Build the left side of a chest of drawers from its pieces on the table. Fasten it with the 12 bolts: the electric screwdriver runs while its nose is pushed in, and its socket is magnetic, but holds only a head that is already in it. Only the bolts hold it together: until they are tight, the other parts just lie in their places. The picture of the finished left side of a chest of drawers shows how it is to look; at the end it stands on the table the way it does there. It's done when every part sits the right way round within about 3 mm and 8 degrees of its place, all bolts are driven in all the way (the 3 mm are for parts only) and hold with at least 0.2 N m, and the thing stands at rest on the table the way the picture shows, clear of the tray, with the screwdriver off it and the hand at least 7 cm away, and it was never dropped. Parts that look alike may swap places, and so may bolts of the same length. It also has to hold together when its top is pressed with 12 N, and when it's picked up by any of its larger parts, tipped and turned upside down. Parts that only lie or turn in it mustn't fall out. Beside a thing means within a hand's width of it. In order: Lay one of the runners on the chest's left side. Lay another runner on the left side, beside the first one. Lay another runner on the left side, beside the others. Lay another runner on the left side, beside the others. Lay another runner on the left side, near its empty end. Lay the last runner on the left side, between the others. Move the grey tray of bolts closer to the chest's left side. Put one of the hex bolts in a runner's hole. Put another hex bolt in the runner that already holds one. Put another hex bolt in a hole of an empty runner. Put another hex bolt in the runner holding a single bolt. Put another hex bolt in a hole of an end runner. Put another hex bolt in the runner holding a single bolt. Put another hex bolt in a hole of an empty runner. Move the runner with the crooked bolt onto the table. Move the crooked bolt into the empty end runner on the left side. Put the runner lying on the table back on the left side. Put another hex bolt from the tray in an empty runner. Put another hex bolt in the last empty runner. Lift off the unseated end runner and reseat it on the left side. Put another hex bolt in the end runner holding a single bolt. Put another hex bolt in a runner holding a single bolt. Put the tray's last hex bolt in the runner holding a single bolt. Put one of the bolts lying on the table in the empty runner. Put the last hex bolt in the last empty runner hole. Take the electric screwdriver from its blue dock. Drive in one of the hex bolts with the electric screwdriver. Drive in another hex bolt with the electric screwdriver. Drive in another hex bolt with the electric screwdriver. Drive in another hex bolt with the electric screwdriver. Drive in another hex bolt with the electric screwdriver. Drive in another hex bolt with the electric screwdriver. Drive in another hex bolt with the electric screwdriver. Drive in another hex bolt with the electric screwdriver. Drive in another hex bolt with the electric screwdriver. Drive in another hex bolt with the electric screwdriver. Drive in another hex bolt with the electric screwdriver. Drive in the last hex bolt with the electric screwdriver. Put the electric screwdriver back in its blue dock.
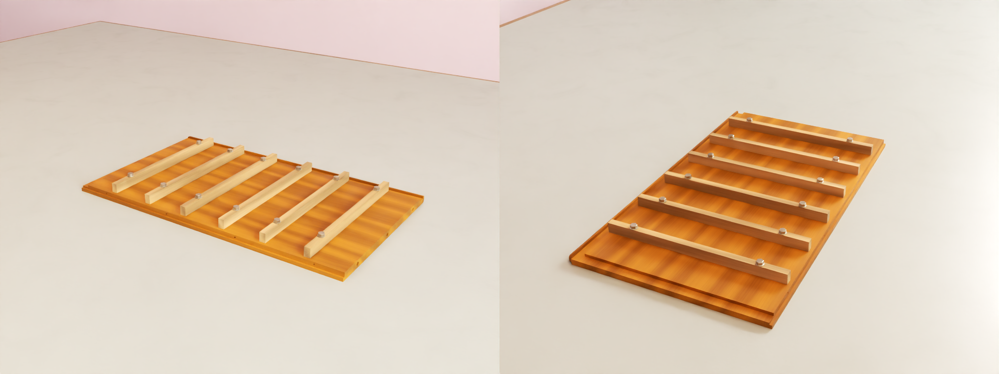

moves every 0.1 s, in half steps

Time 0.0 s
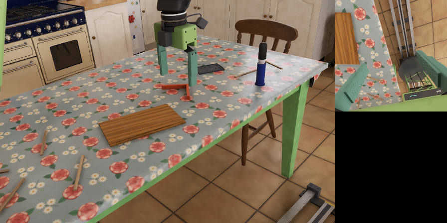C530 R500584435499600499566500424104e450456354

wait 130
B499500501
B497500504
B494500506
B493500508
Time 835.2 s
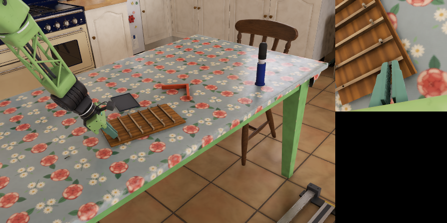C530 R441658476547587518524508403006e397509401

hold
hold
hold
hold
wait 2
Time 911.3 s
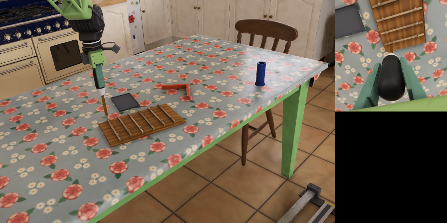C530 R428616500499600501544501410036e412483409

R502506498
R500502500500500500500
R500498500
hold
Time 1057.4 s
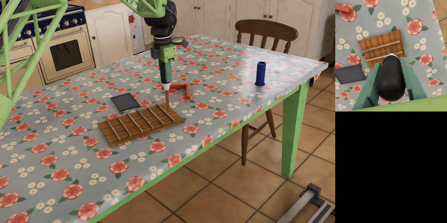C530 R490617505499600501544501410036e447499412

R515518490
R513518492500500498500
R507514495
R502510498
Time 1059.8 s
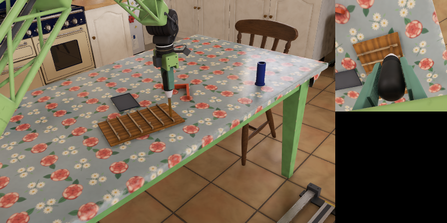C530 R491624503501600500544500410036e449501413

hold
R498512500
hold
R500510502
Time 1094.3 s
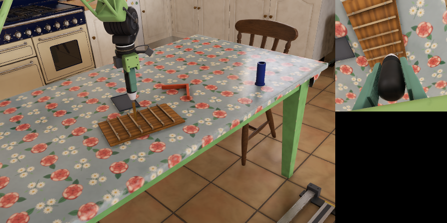C530 R459618490500600501544501410036e429483404

R511508490
R514514486
R512514486500500498500
R507514493
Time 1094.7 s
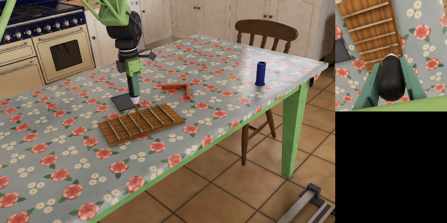C530 R461621488500600501544500410036e431483404

R502510498
R502506498
R500504498
R500504498
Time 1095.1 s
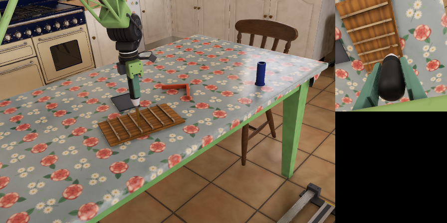C530 R461622487500600500544500410036e432484405

R500506498
R500512498
R500514500
R502510500
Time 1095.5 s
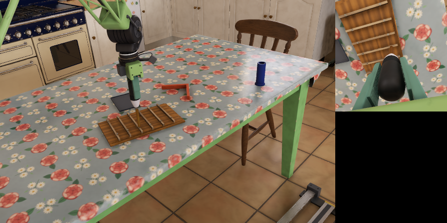C530 R461623487500600500544500410036e432484405

R502510500
hold
hold
hold
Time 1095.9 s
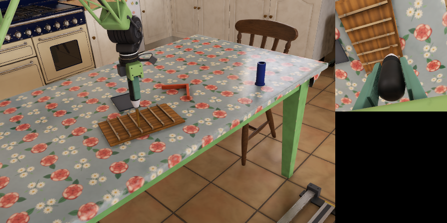C530 R461624487500600501544501410036e432484405

hold
hold
hold
hold
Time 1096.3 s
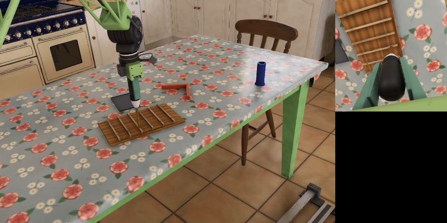C530 R461624487500600501544501410036e432484405

hold
hold
hold
hold
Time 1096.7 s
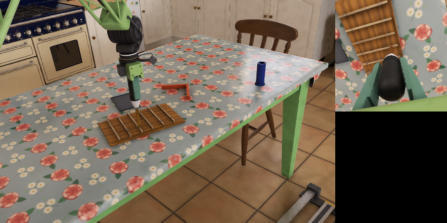C530 R461624487500600501544501410036e432484405

hold
R500508500
hold
hold
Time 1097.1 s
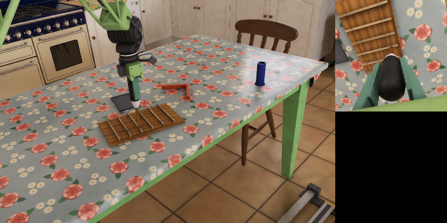C530 R461624487500600501544500410036e432484405

hold
R502508500
hold
hold
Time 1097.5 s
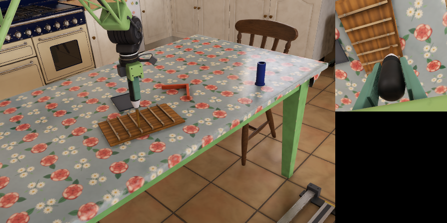C530 R461624487500600500544500410036e432485405

hold
hold
hold
hold
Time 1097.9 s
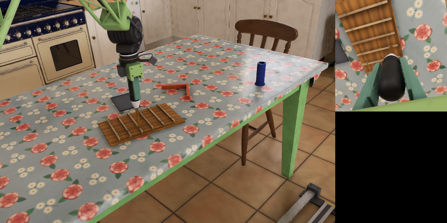C530 R461624487500600501544501410036e432485405

hold
R500508500
R502512500
R502516498
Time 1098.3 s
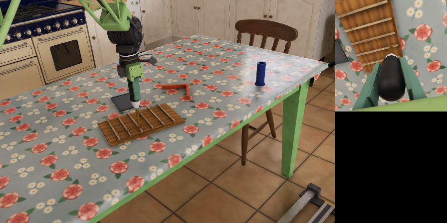C530 R461625487500600500544500410036e432485406

R502516498
R500518500
hold
R502520500
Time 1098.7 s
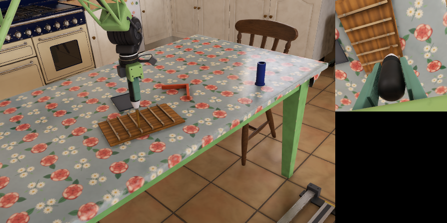C530 R461625487500600501544501410036e432485406

hold
hold
hold
hold
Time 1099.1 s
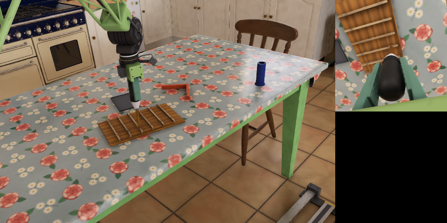C530 R461625487500600501544500410036e432485406

hold
hold
R500520500
hold
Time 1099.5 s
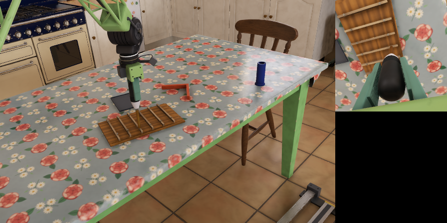C530 R461625487500600501544500410036e432485406

hold
R502520500
hold
hold
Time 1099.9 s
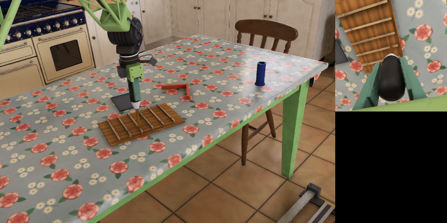C530 R461625487500600501544501410036e432485406

hold
hold
R502520500
hold
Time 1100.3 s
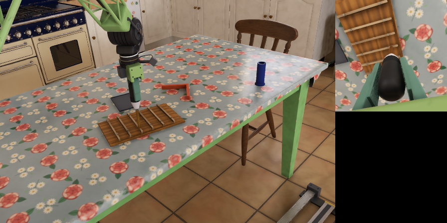C530 R461625487500600501544501410036e432485406

R500522500
hold
hold
R502520500
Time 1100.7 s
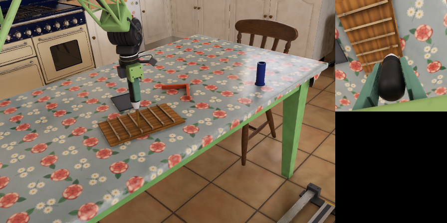C530 R461625487500600501545500411036e432485406

hold
hold
R500522500
hold
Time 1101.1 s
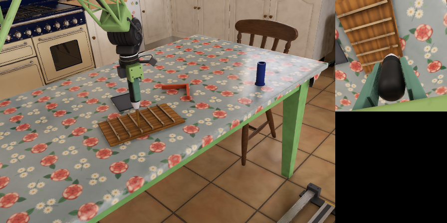C530 R461625487500600500544500410036e432485406

hold
hold
hold
hold
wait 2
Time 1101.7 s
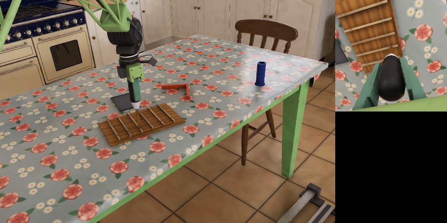C530 R461625487500600501544501410036e432485406

hold
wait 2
R500520502498500498500
R497518507495500497500
R494516511491500495500
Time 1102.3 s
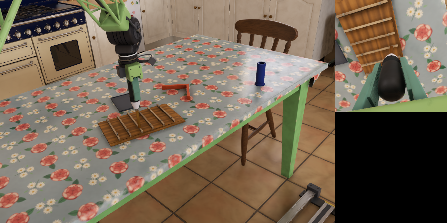C530 R461625488502600497544497410036e431486407

R489514520487500494500
R486512527483500493500
R485512531483500493500
R485512531485500492500
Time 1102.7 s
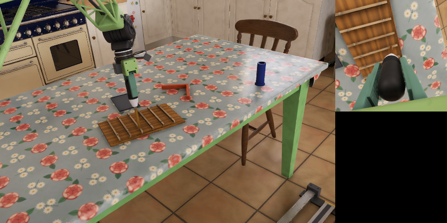C530 R458625493510598481543478412036e427493415

R486514528487500494500
R488516526489500494500
R490514524491500495500
R493512517495500497500
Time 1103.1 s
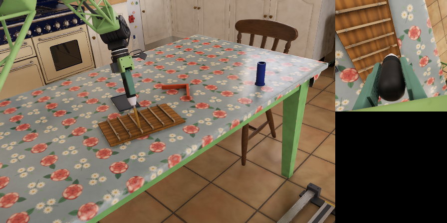C530 R456626497516593468540464416036e423504424

R496506511500500500500
R497498507
R498492502
R496482499509498505500
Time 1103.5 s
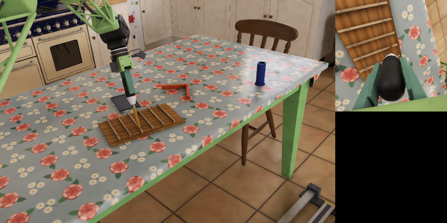C530 R456626498517593467540463416036e423505425

R493470493511500506500
R487466482515500508500
R483470470524500510500
R480474461528500514500
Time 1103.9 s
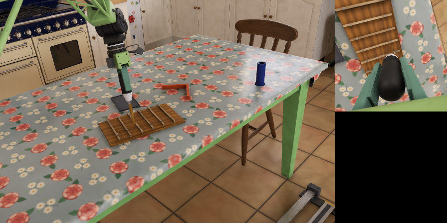C530 R453620493510598481543479412036e422493416

R481480454531500515500
R481486458528500514500
R485488468520500511500
R489494481511500508500
